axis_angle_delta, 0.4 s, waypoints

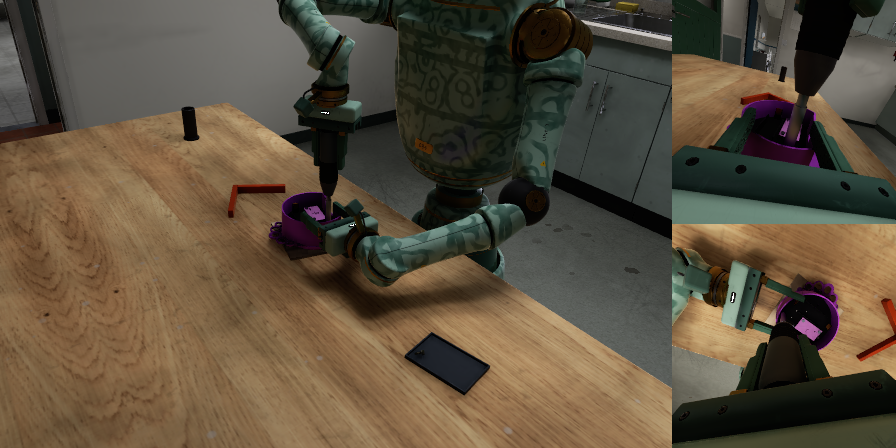R 478 67 203, 0 0 -100, 57 -82 0, 37. L 488 59 83, 0 -100 0, -100 0 0, 70. Base. Camera 1039 873 649, -50 -70 -52, -82 57 2

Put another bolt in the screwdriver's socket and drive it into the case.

right position: 0.0 0.0 -0.4; rotation: 0.50 0.86 0.12 0.2; gripper: 2.7
left position: 0.0 0.0 -0.2; rotation: 0.96 -0.24 -0.15 0.1; gripper: 7.0
base: 0.0 0.0 0.0
